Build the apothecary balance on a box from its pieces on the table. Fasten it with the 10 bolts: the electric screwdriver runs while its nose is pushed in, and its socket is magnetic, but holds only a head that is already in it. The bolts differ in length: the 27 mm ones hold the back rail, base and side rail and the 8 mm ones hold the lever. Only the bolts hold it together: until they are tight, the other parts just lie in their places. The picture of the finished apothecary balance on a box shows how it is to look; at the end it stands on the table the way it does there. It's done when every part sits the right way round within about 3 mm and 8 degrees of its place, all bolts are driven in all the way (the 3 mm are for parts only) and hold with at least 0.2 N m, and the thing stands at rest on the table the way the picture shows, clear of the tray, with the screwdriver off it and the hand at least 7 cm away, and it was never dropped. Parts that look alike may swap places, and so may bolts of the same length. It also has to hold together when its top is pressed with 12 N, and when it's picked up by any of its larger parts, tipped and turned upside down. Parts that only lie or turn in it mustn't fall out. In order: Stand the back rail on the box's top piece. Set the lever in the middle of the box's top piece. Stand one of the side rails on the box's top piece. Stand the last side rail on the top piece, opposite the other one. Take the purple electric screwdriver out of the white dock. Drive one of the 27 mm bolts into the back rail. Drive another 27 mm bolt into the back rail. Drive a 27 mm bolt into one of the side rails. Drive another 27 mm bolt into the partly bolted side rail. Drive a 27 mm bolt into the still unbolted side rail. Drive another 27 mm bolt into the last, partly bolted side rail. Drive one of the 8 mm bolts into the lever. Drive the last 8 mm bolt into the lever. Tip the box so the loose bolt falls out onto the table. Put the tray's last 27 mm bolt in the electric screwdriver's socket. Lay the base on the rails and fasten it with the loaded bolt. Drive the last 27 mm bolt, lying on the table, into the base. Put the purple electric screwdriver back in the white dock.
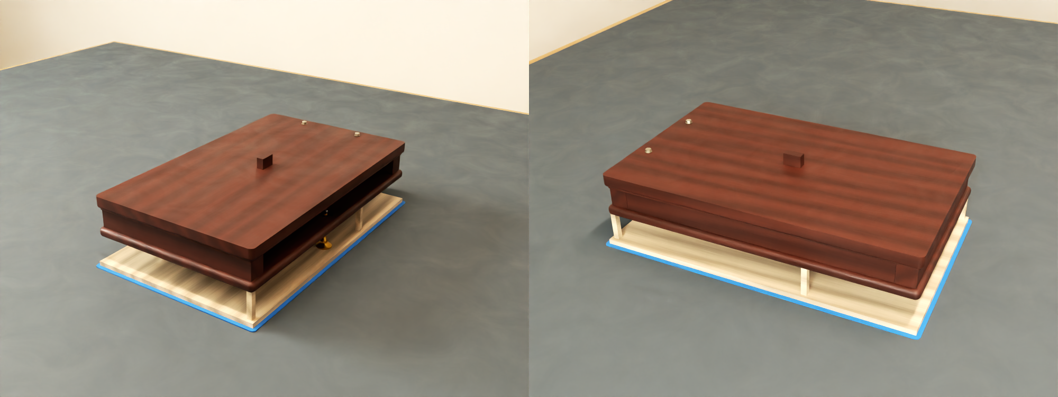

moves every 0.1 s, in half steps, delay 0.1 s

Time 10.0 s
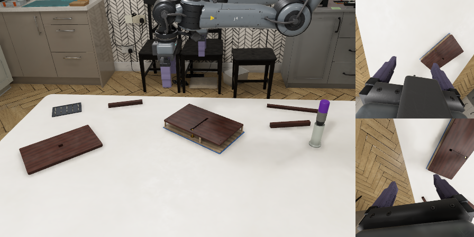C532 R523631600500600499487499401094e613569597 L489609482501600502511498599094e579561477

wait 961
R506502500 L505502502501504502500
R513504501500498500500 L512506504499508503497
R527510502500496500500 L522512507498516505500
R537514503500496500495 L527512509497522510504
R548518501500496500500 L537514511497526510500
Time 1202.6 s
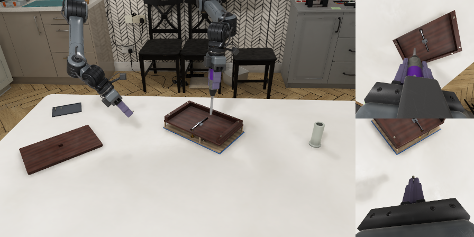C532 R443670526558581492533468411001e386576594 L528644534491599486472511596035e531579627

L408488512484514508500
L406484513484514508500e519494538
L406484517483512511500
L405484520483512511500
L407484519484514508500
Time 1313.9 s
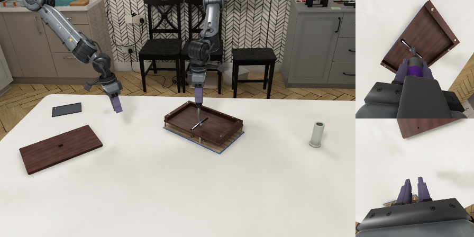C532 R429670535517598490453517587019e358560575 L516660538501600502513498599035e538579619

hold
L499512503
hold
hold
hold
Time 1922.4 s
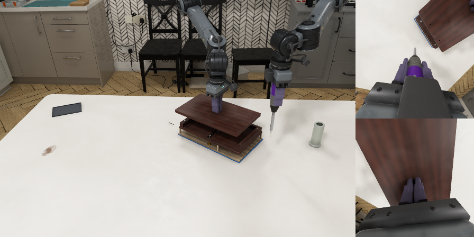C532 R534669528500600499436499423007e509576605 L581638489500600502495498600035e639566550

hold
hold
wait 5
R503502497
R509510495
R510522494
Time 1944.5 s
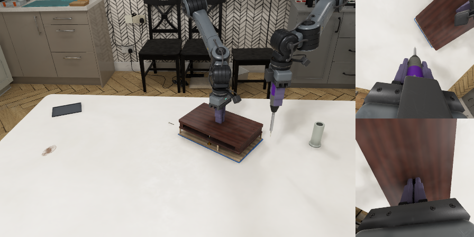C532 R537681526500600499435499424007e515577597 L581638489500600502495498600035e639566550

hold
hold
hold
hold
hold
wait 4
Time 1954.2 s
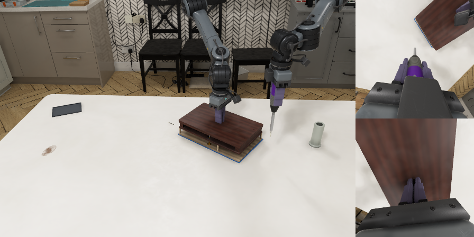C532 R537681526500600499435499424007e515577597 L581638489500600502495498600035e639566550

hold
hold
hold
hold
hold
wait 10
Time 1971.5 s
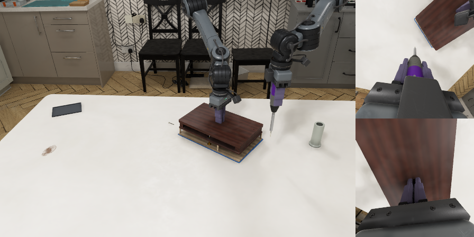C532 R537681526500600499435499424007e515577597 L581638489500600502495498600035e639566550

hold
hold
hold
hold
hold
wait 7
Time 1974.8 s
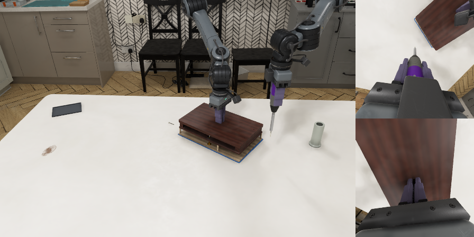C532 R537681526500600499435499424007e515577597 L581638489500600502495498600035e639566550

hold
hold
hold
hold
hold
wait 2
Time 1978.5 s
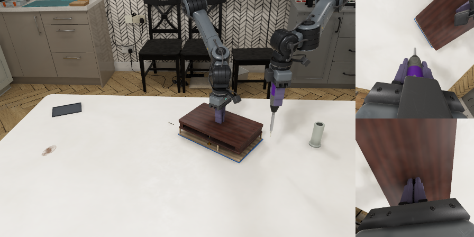C532 R537682526500600499435499424007e515577597 L581638489500600502495498600035e639566550

hold
hold
hold
hold
hold
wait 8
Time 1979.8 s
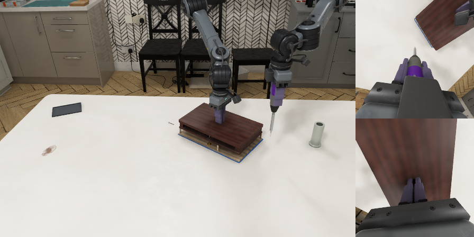C532 R537682526500600499435499424007e515577597 L581638489500600502495498600035e639566550

hold
hold
hold
hold
hold
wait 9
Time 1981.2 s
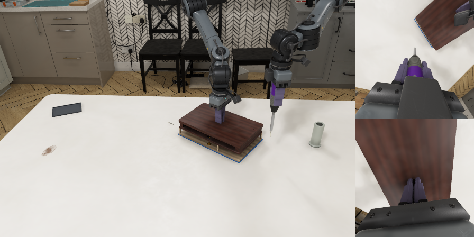C532 R537682526500600499435499424007e515577597 L581638489500600502495498600035e639566550

hold
hold
hold
hold
hold
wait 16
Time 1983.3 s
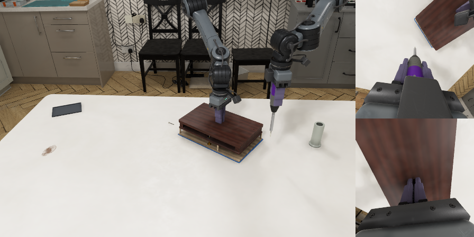C532 R537682526500600499435499424007e515577597 L581638489500600502495498600035e639566550

hold
hold
hold
hold
hold
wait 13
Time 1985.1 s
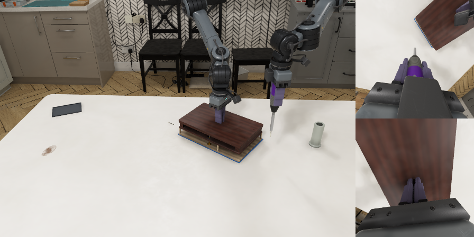C532 R537682526500600499435499424007e515577597 L581638489500600502495498600035e639566550

hold
hold
hold
hold
hold
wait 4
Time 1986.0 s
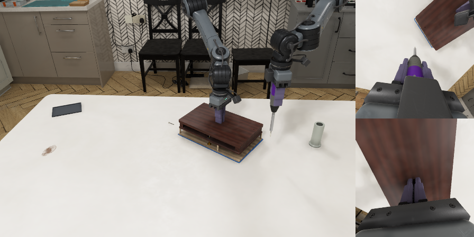C532 R537682526500600499435499424007e515577597 L581638489500600502495498600035e639566550

hold
hold
hold
hold
hold
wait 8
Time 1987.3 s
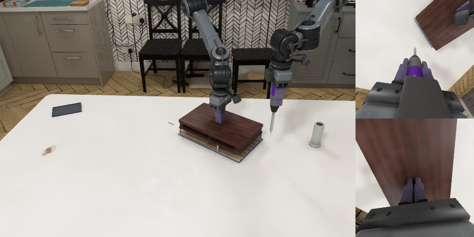C532 R537682526500600499435499424007e515577597 L581638489500600502495498600035e639566550

hold
hold
hold
hold
hold
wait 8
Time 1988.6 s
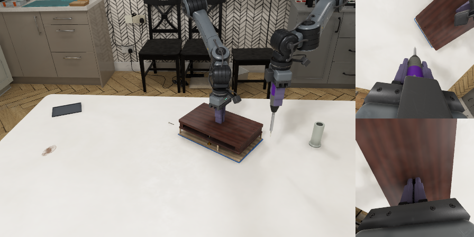C532 R537682526500600499435499424007e515577597 L581638489500600502495498600035e639566550

hold
hold
hold
hold
hold
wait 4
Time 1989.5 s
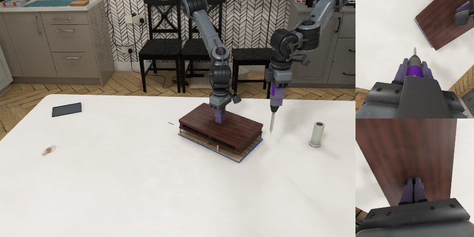C532 R537682526500600499435499424007e515577597 L581638489500600502495498600035e639566550

hold
hold
hold
hold
hold
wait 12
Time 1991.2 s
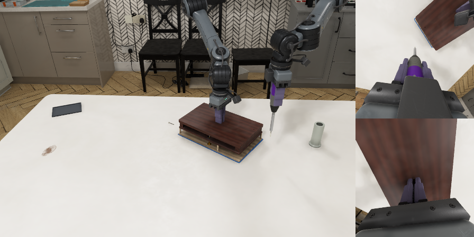C532 R537682526500600499435499424007e515577597 L581638489500600502495498600035e639566550

hold
hold
hold
hold
hold
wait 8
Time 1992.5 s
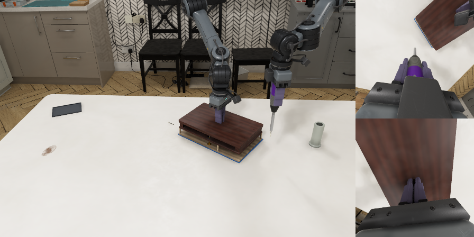C532 R537682526500600499435499424007e515577597 L581638489500600502495498600035e639566550

hold
hold
hold
hold
hold
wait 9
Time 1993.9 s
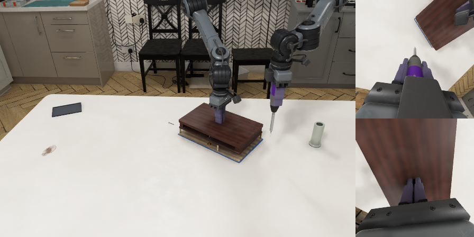C532 R537682526500600499435499424007e515577597 L581638489500600502495498600035e639566550

hold
hold
hold
hold
hold
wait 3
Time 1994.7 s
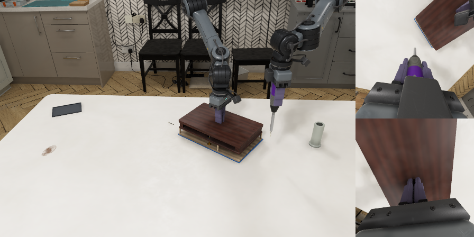C532 R537682526500600499435499424007e515577597 L581638489500600502495498600035e639566550

hold
hold
hold
hold
hold
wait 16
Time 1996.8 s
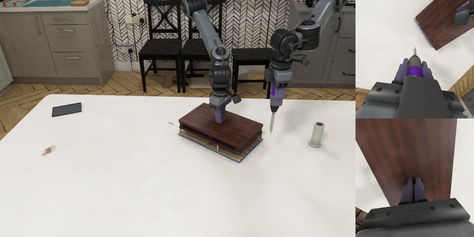C532 R537682526500600499435499424007e515577597 L581638489500600502495498600035e639566550

hold
hold
hold
hold
hold
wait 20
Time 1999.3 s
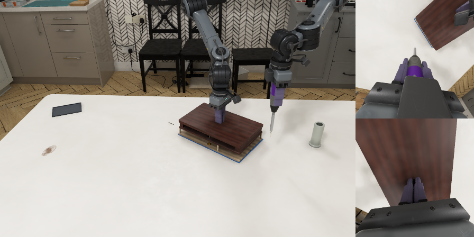C532 R537682526500600499435499424007e515577597 L581638489500600502495498600035e639566550

hold
hold
hold
hold
hold
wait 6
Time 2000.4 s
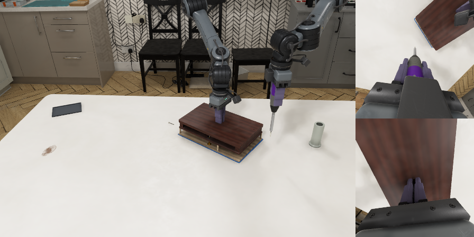C532 R537682526500600499435499424007e515577597 L581638489500600502495498600035e639566550

hold
hold
hold
hold
hold
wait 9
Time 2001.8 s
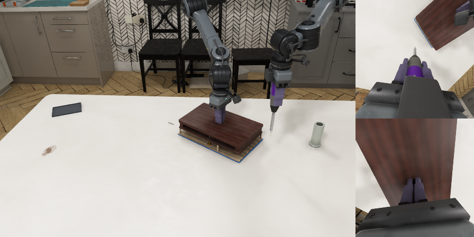C532 R537682526500600499435499424007e515577597 L581638489500600502495498600035e639566550

hold
hold
hold
hold
hold
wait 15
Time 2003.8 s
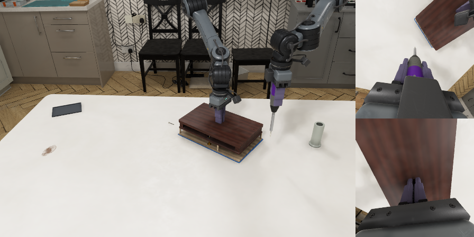C532 R537682526500600499435499424007e515577597 L581638489500600502495498600035e639566550

hold
hold
hold
hold
hold
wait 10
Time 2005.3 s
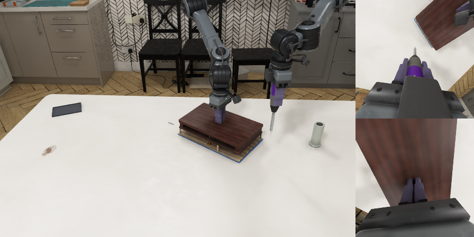C532 R537682526500600499435499424007e515577597 L581638489500600502495498600035e639566550

hold
hold
hold
hold
hold
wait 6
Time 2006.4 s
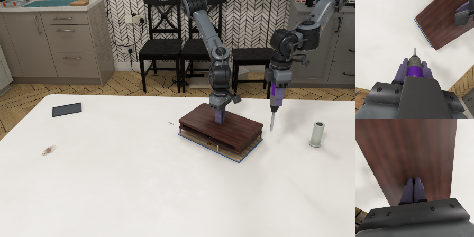C532 R537682526500600499435499424007e515577597 L581638489500600502495498600035e639566550

hold
hold
hold
hold
hold
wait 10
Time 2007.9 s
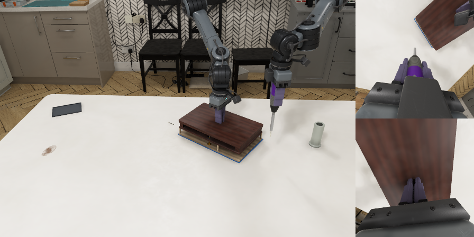C532 R537682526500600499435499424007e515577597 L581638489500600502495498600035e639566550

hold
hold
hold
hold
hold
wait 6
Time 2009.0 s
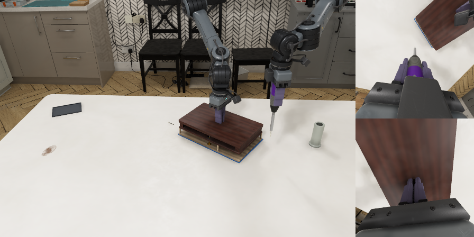C532 R537682526500600499435499424007e515577597 L581638489500600502495498600035e639566550

hold
hold
hold
hold
hold
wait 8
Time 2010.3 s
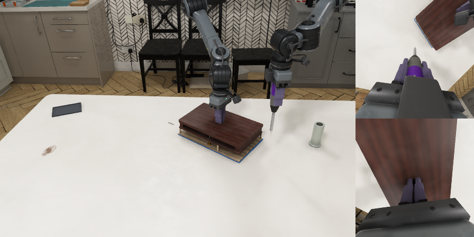C532 R537682526500600499435499424007e515577597 L581638489500600502495498600035e639566550

hold
hold
hold
hold
hold
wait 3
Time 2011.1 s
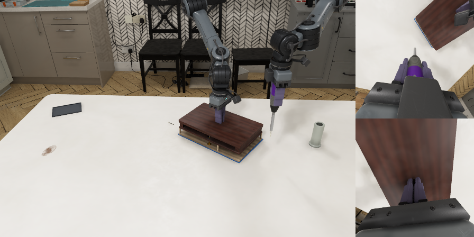C532 R537682526500600499435499424007e515577597 L581638489500600502495498600035e639566550

hold
hold
hold
hold
hold
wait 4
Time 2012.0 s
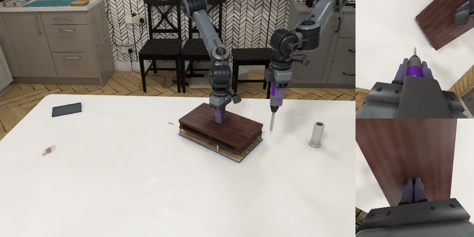C532 R537682526500600499435499424007e515577597 L581638489500600502495498600035e639566550

hold
hold
hold
hold
hold
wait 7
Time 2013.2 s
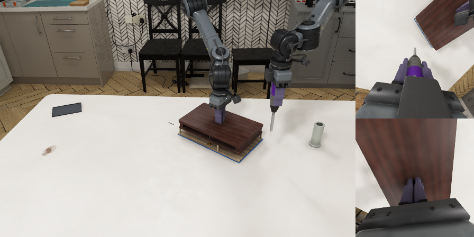C532 R537682526500600499435499424007e515577597 L581638489500600502495498600035e639566550

hold
hold
hold
hold
hold
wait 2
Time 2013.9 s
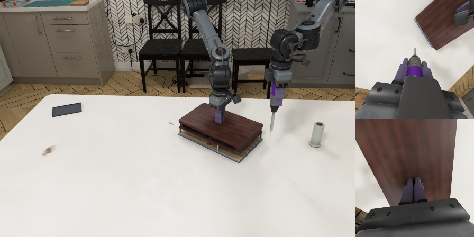C532 R537682526500600499435499424007e515577597 L581638489500600502495498600035e639566550

hold
hold
hold
hold
hold
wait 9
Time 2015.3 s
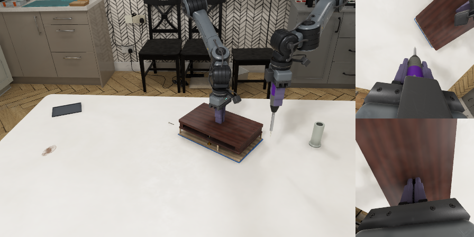C532 R537682526500600499435499424007e515577597 L581638489500600502495498600035e639566550

hold
hold
hold
hold
hold
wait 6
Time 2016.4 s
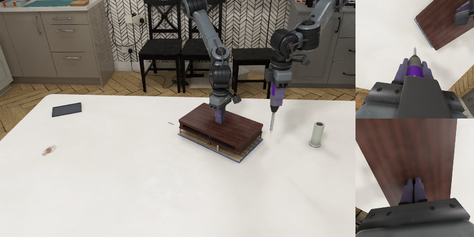C532 R537682526500600499435499424007e515577597 L581638489500600502495498600035e639566550

hold
hold
hold
hold
hold
hold
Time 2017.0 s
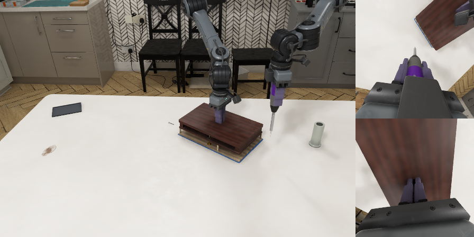C532 R537682526500600499435499424007e515577597 L581638489500600502495498600035e639566550

hold
hold
hold
hold
hold
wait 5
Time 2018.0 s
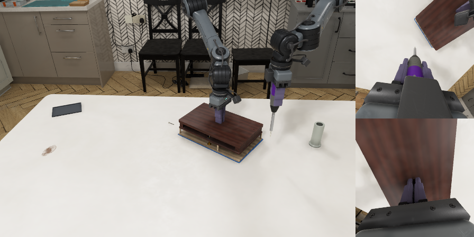C532 R537682526500600499435499424007e515577597 L581638489500600502495498600035e639566550

hold
hold
hold
hold
hold
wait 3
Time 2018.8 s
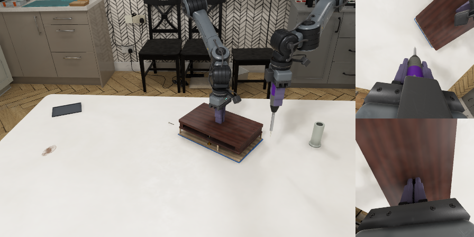C532 R537682526500600499435499424007e515577597 L581638489500600502495498600035e639566550

hold
hold
hold
hold
hold
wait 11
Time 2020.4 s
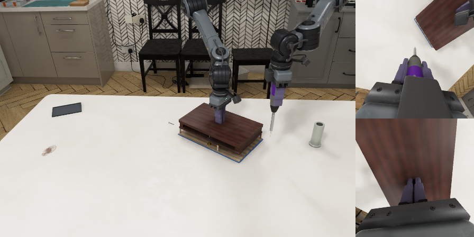C532 R537682526500600499435499424007e515577597 L581638489500600502495498600035e639566550

hold
hold
hold
hold
hold
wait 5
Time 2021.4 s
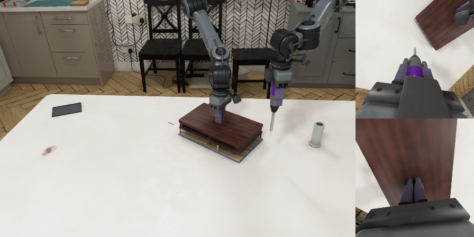C532 R537682526500600499435499424007e515577597 L581638489500600502495498600035e639566550

hold
hold
hold
hold
hold
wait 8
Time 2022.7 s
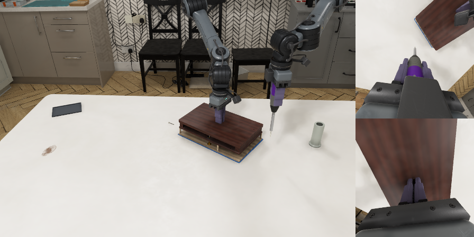C532 R537682526500600499435499424007e515577597 L581638489500600502495498600035e639566550

hold
hold
hold
hold
hold
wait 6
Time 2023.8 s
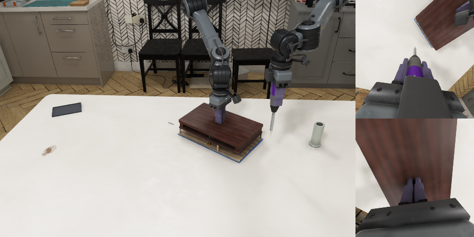C532 R537682526500600499435499424007e515577597 L581638489500600502495498600035e639566550

hold
hold
hold
hold
hold
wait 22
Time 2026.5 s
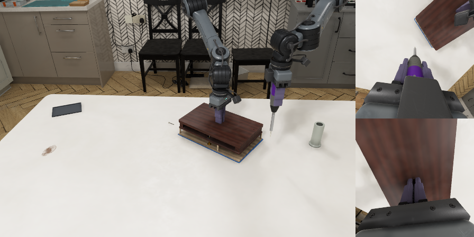C532 R537682526500600499435499424007e515577597 L581638489500600502495498600035e639566550

hold
hold
hold
hold
hold
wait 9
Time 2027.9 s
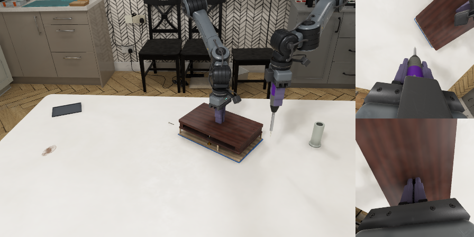C532 R537682526500600499435499424007e515577597 L581638489500600502495498600035e639566550

hold
hold
hold
hold
hold
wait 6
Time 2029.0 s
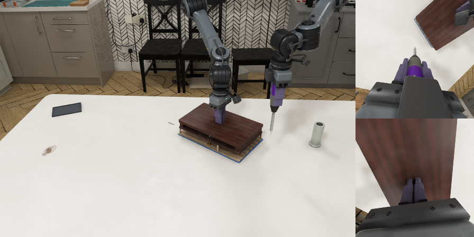C532 R537682526500600499435499424007e515577597 L581638489500600502495498600035e639566550

hold
hold
hold
hold
hold
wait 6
